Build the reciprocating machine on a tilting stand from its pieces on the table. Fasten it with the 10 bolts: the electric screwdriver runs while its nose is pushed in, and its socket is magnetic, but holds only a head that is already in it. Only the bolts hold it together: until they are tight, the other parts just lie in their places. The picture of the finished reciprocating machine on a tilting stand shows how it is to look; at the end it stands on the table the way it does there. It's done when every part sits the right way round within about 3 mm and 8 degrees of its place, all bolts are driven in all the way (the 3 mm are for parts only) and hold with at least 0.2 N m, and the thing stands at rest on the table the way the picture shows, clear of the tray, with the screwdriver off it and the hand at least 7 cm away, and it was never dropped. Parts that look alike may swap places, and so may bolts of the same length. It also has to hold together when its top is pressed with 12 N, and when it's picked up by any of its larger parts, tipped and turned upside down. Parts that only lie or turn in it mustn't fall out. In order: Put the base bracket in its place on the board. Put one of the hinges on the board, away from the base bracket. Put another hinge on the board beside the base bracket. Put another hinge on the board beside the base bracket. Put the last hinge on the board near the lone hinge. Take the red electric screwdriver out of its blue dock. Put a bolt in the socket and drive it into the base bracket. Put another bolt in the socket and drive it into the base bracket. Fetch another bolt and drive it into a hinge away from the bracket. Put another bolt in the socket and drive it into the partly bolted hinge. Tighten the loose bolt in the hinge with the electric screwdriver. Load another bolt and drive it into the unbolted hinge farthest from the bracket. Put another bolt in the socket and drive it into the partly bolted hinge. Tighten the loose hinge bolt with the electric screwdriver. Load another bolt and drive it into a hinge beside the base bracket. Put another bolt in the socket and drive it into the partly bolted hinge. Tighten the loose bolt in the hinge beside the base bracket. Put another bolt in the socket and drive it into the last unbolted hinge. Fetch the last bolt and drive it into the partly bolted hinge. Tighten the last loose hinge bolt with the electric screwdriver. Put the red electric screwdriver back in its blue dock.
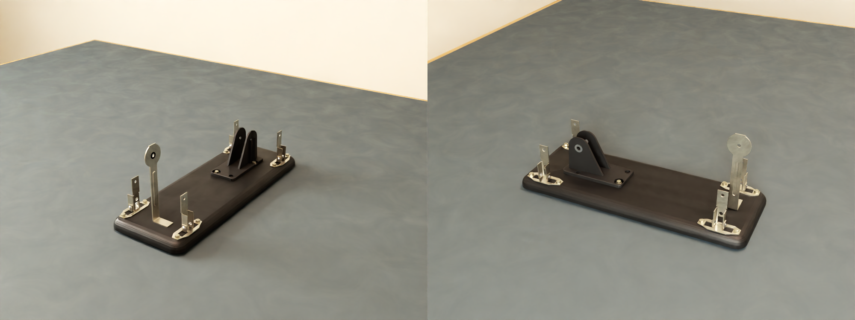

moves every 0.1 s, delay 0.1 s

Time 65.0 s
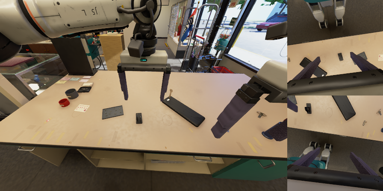C539 R563556280500600501600500491128e617483228 L503563324505600504400505506128e431503297 E503540

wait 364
E499500
E484500
E460500
E438500
E435500
E453500
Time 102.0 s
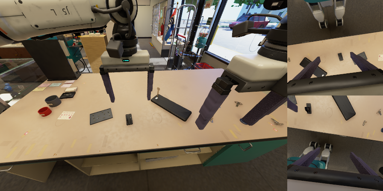C539 R553556290500600501600500509128e615483248 L487563323504600505401505488128e421503283 E493540

hold
hold
hold
hold
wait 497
R500497500 L500497500
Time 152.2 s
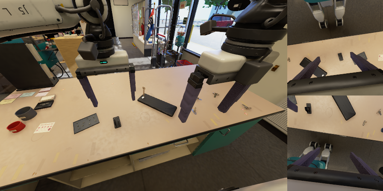C539 R545556296500600501598500521128e612483262 L475563321503600506403505476128e415503273 E486540

R500490500e500490500 L500490500e500490500
R500485500e500483500 L500485500e500484500
R500487500e500484501 L500486500
R500493500 L500493500
R500498500
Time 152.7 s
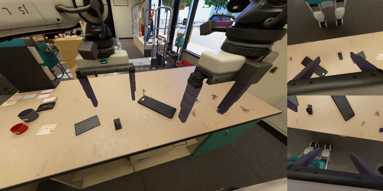C539 R545556296500600501598500521128e612483262 L475563321503600506403505476128e415503273 E486540

hold
hold
hold
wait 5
B500500497
R502500499500501500500 L503500501500501500500 B500500491
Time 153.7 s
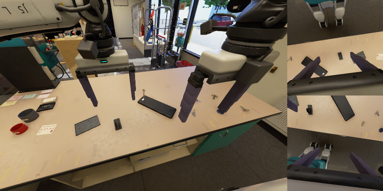C539 R545556296500600501598500521128e612483262 L475562321503600506403505476128e415503273 E486540

R506500497500502500500 L507500502500502500500 B500500484
R509500496500502500500 L510500502500503500500 B500500476
R509500496500503500500 L512500503500503500500 B500500469
R509500496500504500500 L512500503500503500500 B500500462
R509500495500503500500 L512501503500503500500 B500500455
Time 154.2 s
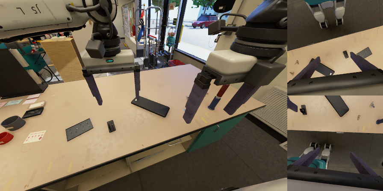C539 R549556295500600501599500517128e615485262 L480562322504600505402505481128e417503273 E486540

R509500495500503500500 L511500503500503500500 B500500449
R508500496500503500500 L511500502500503500500 B500500444
R507500496500502500500 L510500501501502500500 B500500439
R507500496500502499500 L509500501501502500500 B500500434
R507500495500502499500 L508499502500502500500 B500500430
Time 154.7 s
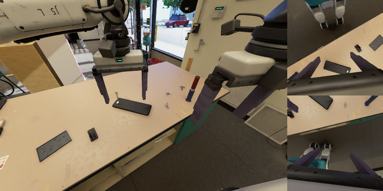C539 R553556292499600501599500512128e620489257 L485563323504600505401505485128e424503277 E486540

R505499496500502500500 L507500502500502500500 B500500427
R505500497500502500500 L507500501500502500500 B500500424
R504500497 L506500501 B500500422
R503500498500501500500 L505500500500501500500 B500500420
R502500498 L503500500501501500500 B500500419
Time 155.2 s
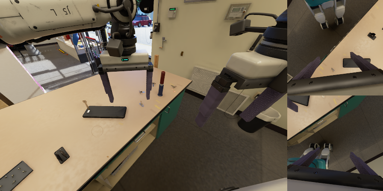C539 R556556290500600501600500508128e621492259 L490562324504600505401504489128e426504275 E486540

R502500499500501499500 L502500500 B500500419
R501500499 L501500500 B500500420
B500500421
R499500500 L499500500 B500500423
R498499501500499500500 L497500500 B500500425
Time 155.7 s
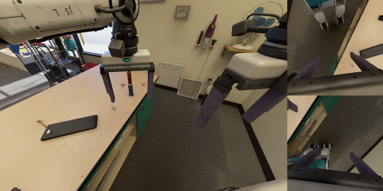C539 R557556290500600501600500507128e622492258 L491562324504600505401504490128e427504276 E486540

R497499502 L496500499 B500500428
R497500502500499500500 L495500499500499500500 B500500432
R496500503500498500500 L494500499500498500500 B500500437
R495500503500498500500 L493500499500498500500 B500500442
R494500503500498500500 L492500499500498499500 B500500447
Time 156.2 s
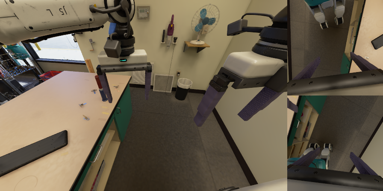C539 R555556291500600501600500510128e621491259 L488563323504600505401504488128e425504276 E486540

R493500504500498500500 L491500499500498499500 B500500453
R493500504500498500500 L491500498500497500500 B500500460
R492500504500497500500 L490500498500497500500 B500500466
R492500505500497500500 L489500498500497500500 B500500473
R491500505500497500500 L488500497500497500500e491496495 B500500480
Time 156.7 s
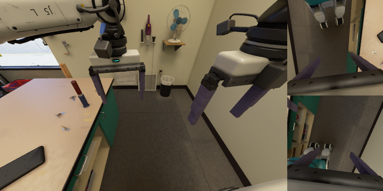C539 R552556293500600501599500514128e618487258 L483562323504600506402505483128e422504276 E486540

R491500505500497500500 L488500497500497500500 B500500488
R491499505500497500500 L488500497500497500500 B501500495
R491500505500497500500 L488500497500497500500 B508500499
R492500504500498500500 L491500498 B522500500
R495500504500498500500 L495501500499499500500 B537500500
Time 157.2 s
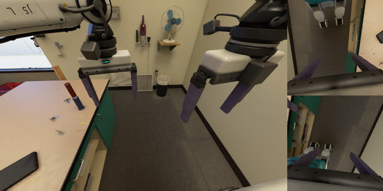C539 R547556296500600501598500520128e613484262 L477562321503600506403505478128e416503274 E486540

R498502504 L497502502499499500500 B547500501
B551500501
R500500500 B547500500
B536500500
B521500500
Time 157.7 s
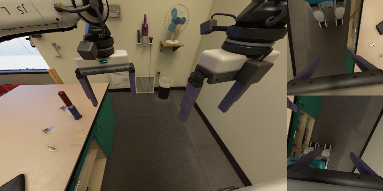C539 R546556296500600501598500522128e613483260 L475563320504600506403505476128e415503270 E486540

B507500501
R499499497 L499498497 B500500505
R496499500500499500500 L496499497500499500500 B500500513
R493500504500498500500 L491500498500497500500 B503500521
R490501506500497500500 L488501498500496500500 B506500528
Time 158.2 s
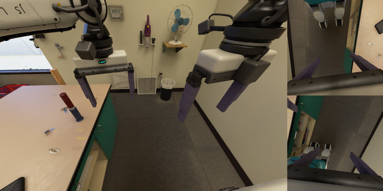C539 R544556297500600501597500523128e612482262 L474562320503600506403505475128e414503273 E486540

R490500504500497500500 L488500497500497500500 B507500535
R491500503500497500500 L489500496500497500500 B508500541
R491500503500497500500 L489500495500497500500 B509501548
R491500504500497500500 L489500496500497500500 B510501554
R491500504500497500500 L490500497499497500500 B511500559
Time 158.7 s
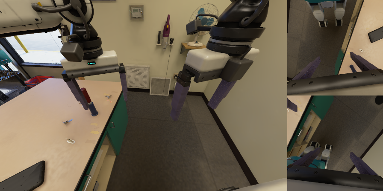C539 R539556299500600501596500528128e608480263 L467562318503600506405505469128e410503271 E486540

R493500503500497500500 L492500497499498500500 B512500564
R494500503 L493500497500498500500 B513501568
R493500502500498501500 L492500496500498500500 B513501572
R493500502 L492500497500498500500 B513501575
R495500502501498500500 L494500497 B514501578
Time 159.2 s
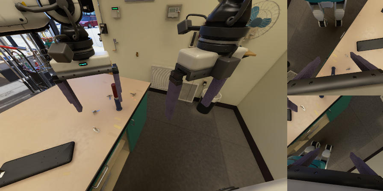C539 R535556300500600500594500533128e605478265 L463563316503600506407505465128e406503269 E486540

R496500501 L496500498500499500500 B515501580
R497500501500499500500 L496500499500499500500 B515501581
R498500500 L498500499 B515501580
B515501580
L500500499 B514501580
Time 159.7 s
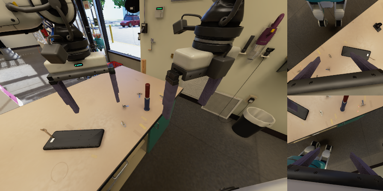C539 R534556301500600501594500535128e603477266 L461563315503600506407505463128e404504268 E486540

B514501578
R501500499 L501499500 B514501575
R503500499500501500500 L503499502 B513501572
R504500499 L504500502500501500500 B512501568
R504499498500502500500 L505500501500502500500 B512501564
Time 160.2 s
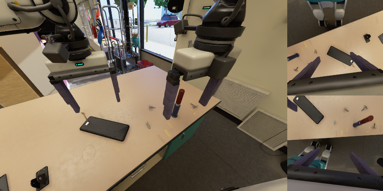C539 R534556301500600501594500534128e602477270 L461562316503600506407505463128e403503266 E486540

R505500498 L506500502500502501500 B511501559
R507500498500502500500 L507500503500502501500 B510501554
R508500498 L508500503500502500500 B509500548
R508500497501502500500 L509500503500502500500e508497504 B507500542
R508500497500503500500 L510500504500503500500 B506500535
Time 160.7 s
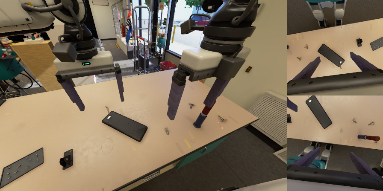C539 R538556300500600501595499531128e605479266 L465562317503600506406505467128e407503269 E486540

R508500496500503501500 L511499504500503500500 B505500528
R509500496500503500500 L511500504500503500500 B504500521
R510500496500503500500 L511500504500503500500 B503500513
R509500496500503500500 L512500504500503500500 B501500506
R510500496500504500500 L512500504500503500500
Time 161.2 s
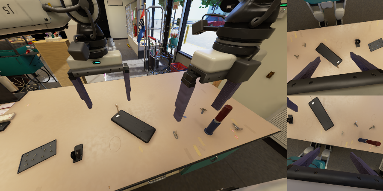C539 R543556298500600501597500525128e610481265 L471563320503600505404505473128e411503271 E486540

R508500496500503500500 L509500503500503500500
R504500497 L506500501
R502500499
hold
L500500500
hold
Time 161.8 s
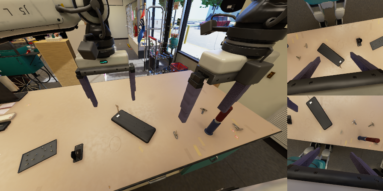C539 R545556296500600501598500522128e613483263 L475563321503600505403505476128e415503273 E486540

R500500501500501500500
hold
R500500500500500500500
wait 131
L500502500500499499500
L499505501499497497500e494508502
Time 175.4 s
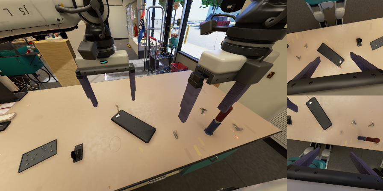C539 R545556296500600501598500521128e613483263 L475563321503600505403505476128e415503273 E486540

L498509502499495496500e490515503
L497513502499493495500e488520502
L496515502498491493500e485525502
L495517502497489492500e481529501
L492521503497487491500e479533499
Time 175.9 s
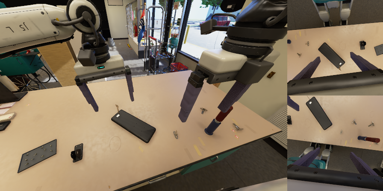C539 R545556296500600501598500521128e613483263 L474568321512599504407512465128e409512274 E486540

L490524503497484491500e478538495
L487526503496482491500e477542492
L483528503495480491500e476543488
L478532501495478491500e476544483
Re500503499 L475535500494476492500e477545478
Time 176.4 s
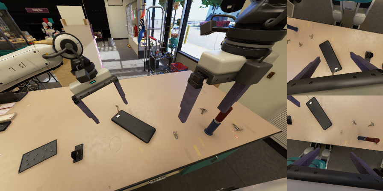C539 R545556296500600501598500521128e613483263 L468581323526596503424523440128e396534271 E486540

L471534499494475494500e479542474
L467535496494474495500e480538470
L464538493493473497500e481536466
L461536491493474499500e484531465
L460535487494475500500e485526463
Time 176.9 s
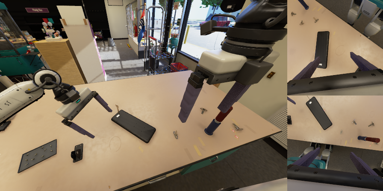C539 R546556296500600501598500521128e613483263 L448602321536593509470520407128e385556255 E486540

L460534485494476501500e487521463
L460531483494477502500e489516465
L461527482494479503500e491512467
L464523482495482504500e493508471
L468520483496484505500e494504474
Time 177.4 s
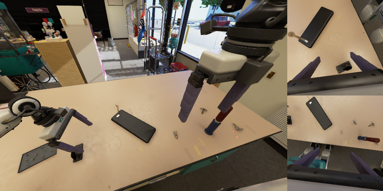C539 R545556296500600501598500521128e613483263 L425620311529595513515509401128e378567235 E486540

L473516484497487504500
L478512486497490503500e496501483
L483509490497492503500
L489506493498495502500
L494503496499497502500
